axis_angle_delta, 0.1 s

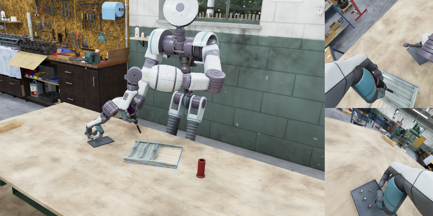R 726 -230 775, 0 1 -100, 28 -96 -1, 2, tips 24 42 133, 27 75 135, 9 55 93. L 728 94 1011, -44 11 -89, -87 19 45, 23, tips 22 -30 153, 34 -73 155, 7 -74 153. Base. Camera 1921 1086 1608, -79 -52 -33, -56 83 3

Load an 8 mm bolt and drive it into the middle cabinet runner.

right position: 1.3 0.7 -0.1; rotation: -0.05 0.03 -1.00 9.6; thumb: 0.0 0.0 0.0; index: 0.0 0.0 0.0; middle: 0.0 0.0 0.0
left position: 0.0 0.0 0.1; gripper: 0.8; thumb: 0.3 -3.5 -1.1; index: -0.4 1.8 -0.7; middle: 0.0 1.9 -1.0
base: 0.0 0.0 0.0
